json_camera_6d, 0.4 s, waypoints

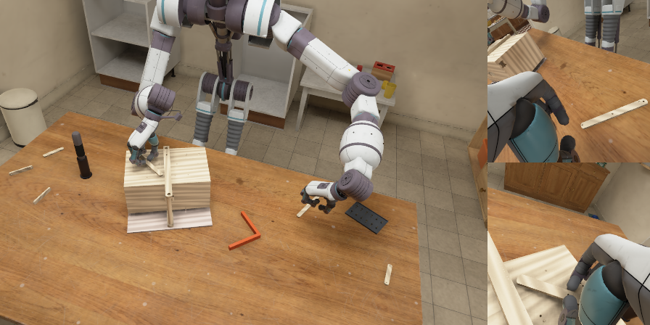R -368 -1 1438, -1 79 61, -71 42 -56, 2, tips 24 42 134, 27 72 135, 9 56 79. L 268 168 1434, -2 70 71, 83 41 -38, 9, tips 24 -37 133, 26 -79 135, 9 -54 93. Base. Camera 1150, 8 -75 -65
{"right": {"position": [-0.368, -0.001, 1.438], "rotation": [0.701, 0.439, -0.562, -0.713, 0.419, -0.563], "gripper": 0.002, "thumb": [0.024, 0.042, 0.134], "index": [0.027, 0.072, 0.135], "middle": [0.009, 0.056, 0.079]}, "left": {"position": [0.268, 0.168, 1.434], "rotation": [0.559, -0.584, 0.588, 0.829, 0.413, -0.378], "gripper": 0.009, "thumb": [0.024, -0.037, 0.133], "index": [0.026, -0.079, 0.135], "middle": [0.009, -0.054, 0.093]}, "base": [0.000, 0.000, 0.000]}

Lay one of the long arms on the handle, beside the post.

{"right": {"position": [-0.369, 0.000, 1.439], "rotation": [0.701, 0.439, -0.561, -0.713, 0.419, -0.563], "gripper": 0.000, "thumb": [0.025, 0.047, 0.132], "index": [0.028, 0.067, 0.133], "middle": [0.009, 0.056, 0.079]}, "left": {"position": [0.272, 0.172, 1.437], "rotation": [0.559, -0.577, 0.595, 0.829, 0.413, -0.378], "gripper": 0.008, "thumb": [0.024, -0.037, 0.133], "index": [0.026, -0.079, 0.135], "middle": [0.009, -0.054, 0.093]}, "base": [0.000, 0.000, 0.000]}
